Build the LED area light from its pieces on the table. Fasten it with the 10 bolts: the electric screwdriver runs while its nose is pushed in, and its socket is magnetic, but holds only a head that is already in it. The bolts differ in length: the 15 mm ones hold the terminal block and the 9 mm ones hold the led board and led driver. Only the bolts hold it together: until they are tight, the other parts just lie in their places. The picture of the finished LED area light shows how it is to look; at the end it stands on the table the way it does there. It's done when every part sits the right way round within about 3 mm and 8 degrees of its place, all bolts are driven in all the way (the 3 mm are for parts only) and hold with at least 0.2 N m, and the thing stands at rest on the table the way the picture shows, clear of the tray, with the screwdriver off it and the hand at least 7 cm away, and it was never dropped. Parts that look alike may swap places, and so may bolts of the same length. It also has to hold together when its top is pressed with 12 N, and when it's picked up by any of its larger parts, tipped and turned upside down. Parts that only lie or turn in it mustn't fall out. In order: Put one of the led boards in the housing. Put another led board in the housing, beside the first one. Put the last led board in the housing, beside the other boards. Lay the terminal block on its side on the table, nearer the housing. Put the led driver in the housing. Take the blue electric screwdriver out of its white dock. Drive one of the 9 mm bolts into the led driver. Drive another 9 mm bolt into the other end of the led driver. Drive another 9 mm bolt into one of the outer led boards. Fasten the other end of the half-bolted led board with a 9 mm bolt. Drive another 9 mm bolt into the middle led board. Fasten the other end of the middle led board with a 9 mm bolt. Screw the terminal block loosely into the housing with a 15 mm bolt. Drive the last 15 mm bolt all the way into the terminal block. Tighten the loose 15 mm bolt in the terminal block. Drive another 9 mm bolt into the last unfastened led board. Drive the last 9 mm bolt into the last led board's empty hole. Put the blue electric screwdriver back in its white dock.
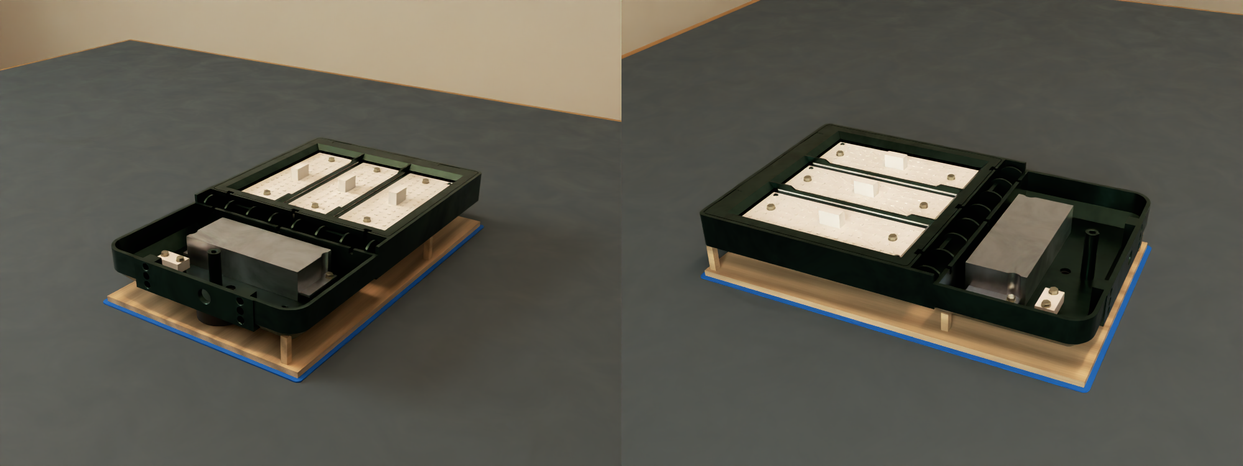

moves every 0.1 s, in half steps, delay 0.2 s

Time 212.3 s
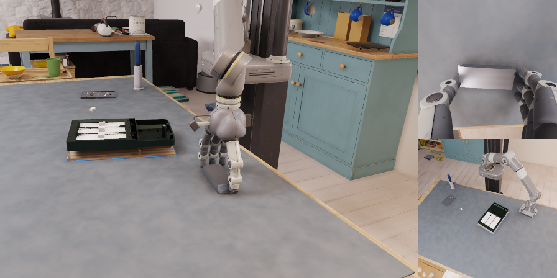C522 R516614481498600498464501593120t500431681i530574681m500574681r470575681e512492563

Rt500508498i500496499m500495499r500495499
Rt500504498m500498499r500498499
Rt500506499i500497499m500497499r500497499
Rt500505500i500498500
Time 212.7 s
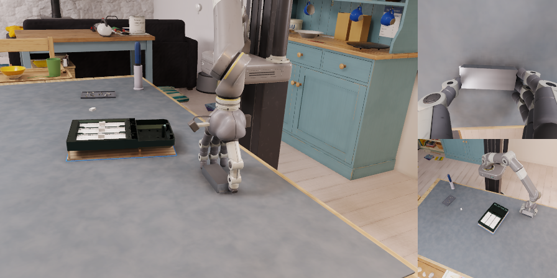C522 R516615481498600498464502593110t500436679i530569680m500569680r470569680e511492563

Rt500507500i500494500m500493500r500494500
Rt500511499i500493500m500492500r500493500
Rt500511498i500493499
Rt500512498i500493499m500491499r500495499
Rt500513499i500491500m500489500r500496499
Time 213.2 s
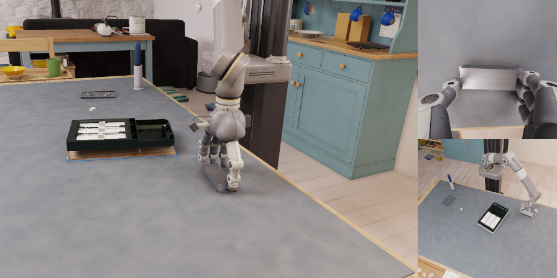C522 R516615481498600498464501593107t500437678i530566679m500568679r470562680e511492563

Rt500514499i500490500m500488500r500495499
Rt500515499i500488500m500486500r500496499
Rt500516499r500496500
Ri500488500m500485500r500497500
Rt500517499
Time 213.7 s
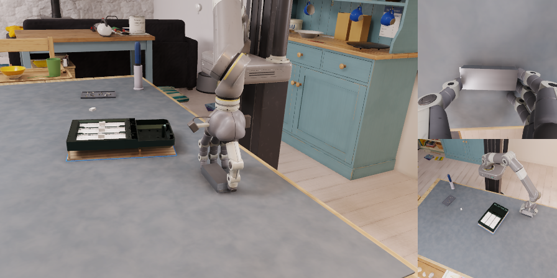C522 R516615481498600498464501593106t500438677i530565678m500567678r470555679e511493563

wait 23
R500494500
R500484500
R499470502
R493456511501502502500e493474517
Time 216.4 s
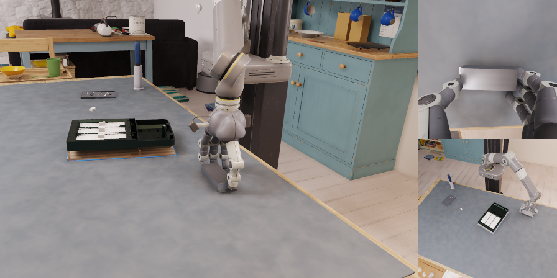C522 R516614481498600498464501593106t500438676i530565678m500567678r470554679e511492563

R481448520
R462450539500502500500
R448454556500504500500
R440454562500504500500
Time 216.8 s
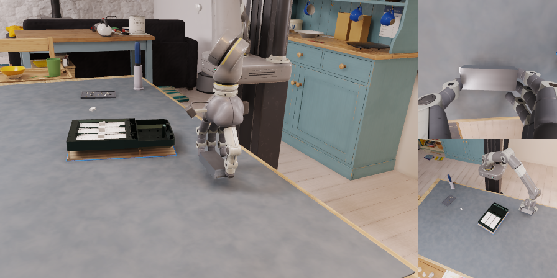C522 R511604485497600498466501594106t500438676i530565678m500567678r470554679e509484569

R440452562502504499500
R442452564502504499500
R443456567502504499500
R444464569502504501500
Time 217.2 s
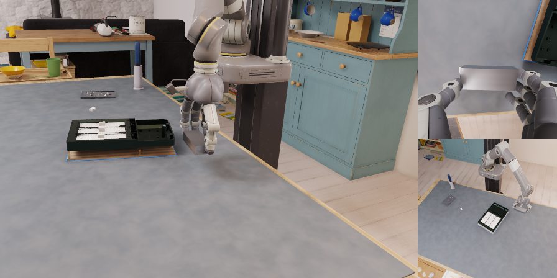C522 R498594499498600497469502595106t500438676i530565678m500567678r470554679e504472581

R441476568502504501500
R437488569502506499500
R434496570
R433502568500504500500
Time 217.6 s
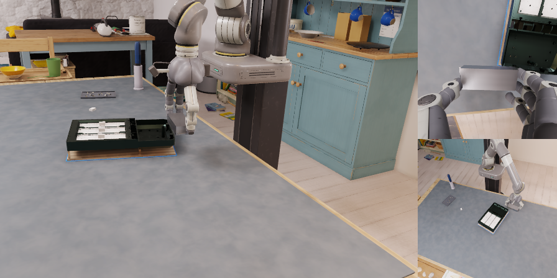C522 R485589514498600498472501596106t500438676i530565678m500567678r470554679e500463592

R434508566501504502500e474488533
R436512565502506501500
R438516565
R447520554500504500500
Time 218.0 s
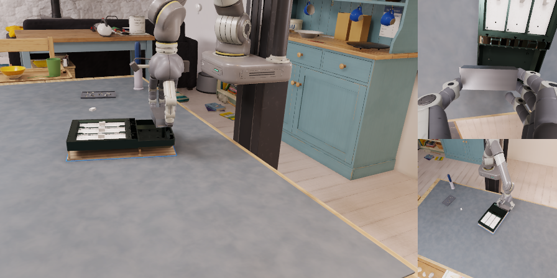C522 R470591529497600498475501597106t500438676i530565678m500567678r470554679e495460600

R460526541
R478530523
R492528507
R499516502
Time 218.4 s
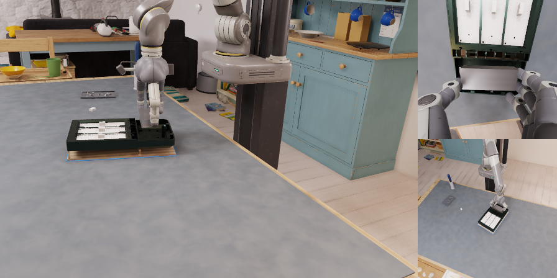C522 R461597538498600498477501597106t500438676i530565678m500567678r470554679e490461602

R501504502
hold
hold
hold
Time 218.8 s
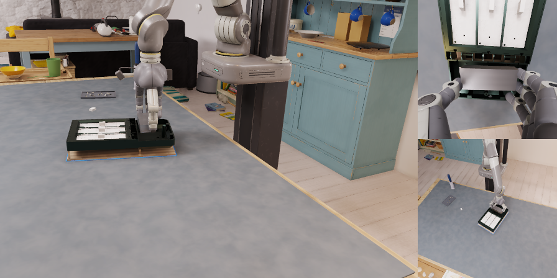C522 R460600538498600498477501597106t500438676i530565678m500567678r470554679e490462601

hold
Ri500489500
hold
hold
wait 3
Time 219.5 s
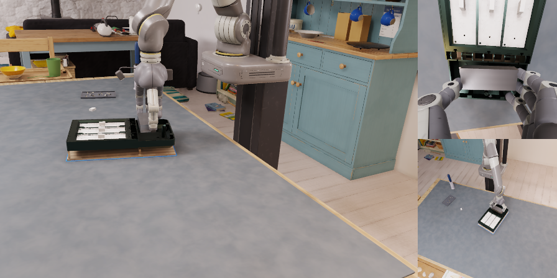C522 R460600538497600498477501597106t500438676i530565678m500567678r470554679e490462601

hold
hold
hold
hold
Rm500486501
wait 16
Rt500517500
hold
hold
hold
hold
R500498500
R499506498501502502500
R501518496499506502500
R501526498
R501528502498502501500
R500524500
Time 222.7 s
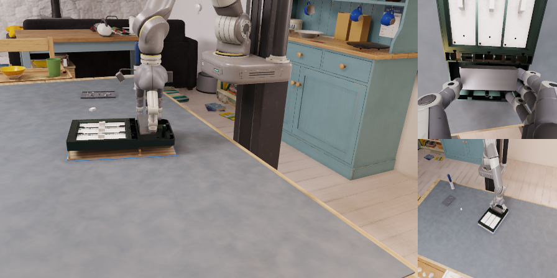C522 R461603537497600498480501598106t500438676i530565678m500567678r470554679e489464598

R500520500
R500512500
hold
Rt500517499i500487500m500486500r500496500
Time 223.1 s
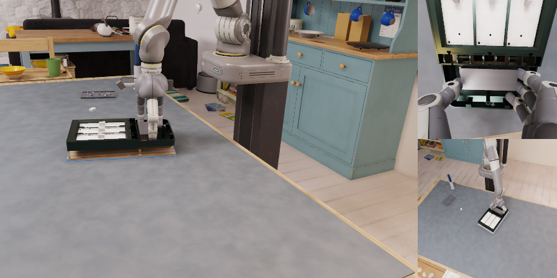C522 R461608537497600497480502598105t500438676i530565678m500566678r470554679e488466596

Rt500517499m500486500
Rt500517499m500485500
hold
hold
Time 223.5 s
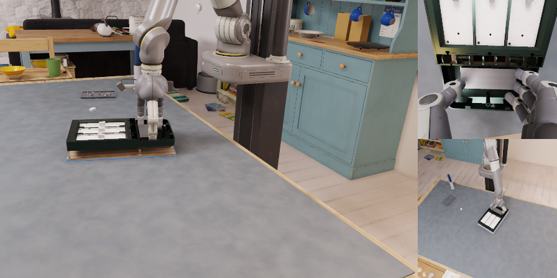C522 R461608537496600497480502598099t500441677i530562678m500564678r470551679e488466596

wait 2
R500506500
R501510502
R501512502
R501512502t500517499
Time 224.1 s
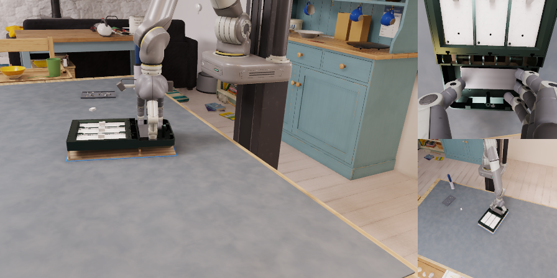C522 R461609537496600497480502598099t500441677i530562678m500564678r470551679e488466596

R501510502
Rm500486500
Rt500517499
Rt500516499
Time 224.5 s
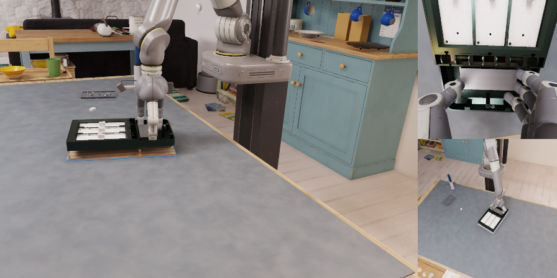C522 R461609537496600498480502598099t500441677i530561677m500563677r470550679e488466595

Ri500490500m500486501
hold
Rt500515499m500487501
Rr500501499
Rt500515499i500490501
Rt500514500i500491501
Rm500488501r500501500
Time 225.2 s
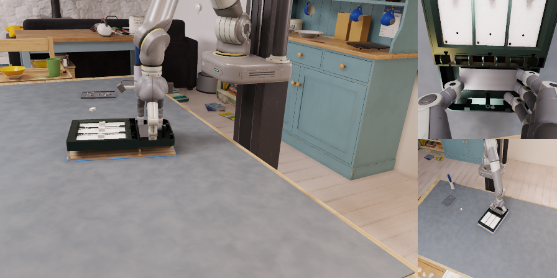C522 R461609537496600498480501598099t500441676i530561677m500563677r470551678e488466595

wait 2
Rt500515499
Rt500518499i500487501m500485501r500497500
Rr500496500
Rt500519498i500486500
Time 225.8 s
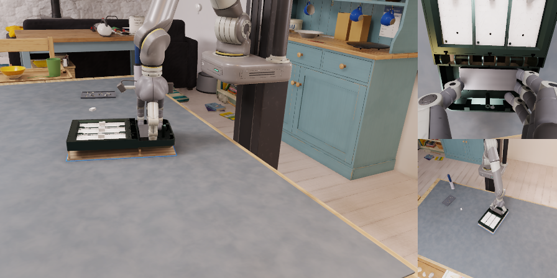C522 R461609537495600499479501598099t500441677i530561678m500563677r470552678e488466595

Rt500518498
Ri500487500
hold
Rt500517499
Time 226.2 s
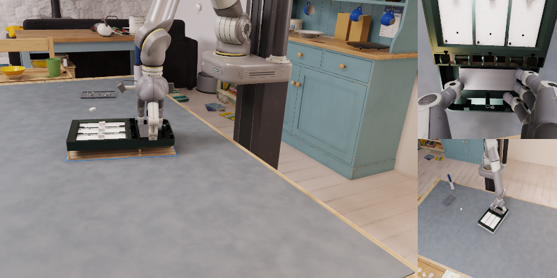C522 R461609537495600499479500598099t500441676i530561678m500563678r470548678e489466595

Rt500516499i500488500r500501500
hold
Rt500516499m500486500
hold
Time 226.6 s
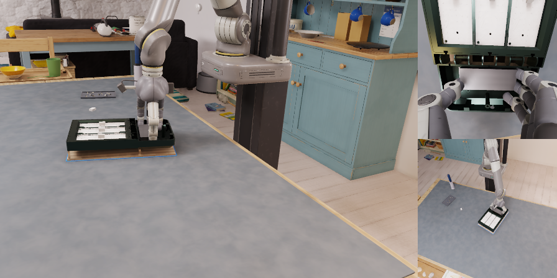C522 R461609538495600499479500598099t500440676i530560678m500562678r470548678e488466595

Rt500516500
hold
Rt500515500r500501500
R500498500500500500500
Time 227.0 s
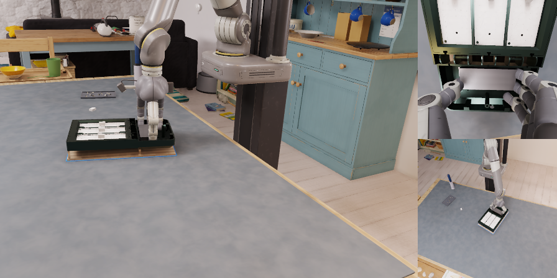C522 R461609538496600498480501598099t500440676i530560678m500562677r470549678e488466595

Ri500489500
hold
Rm500488500
hold
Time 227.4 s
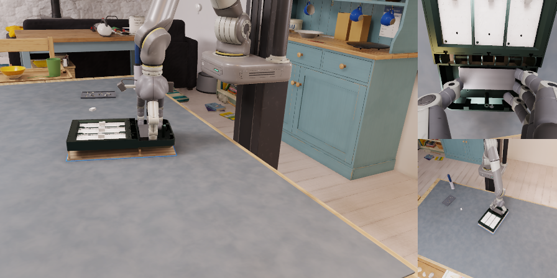C522 R461609538495600498479501598099t500439676i530559678m500561678r470549678e489466596

Rt500516499
Rt500517499
hold
hold
Rt500516500
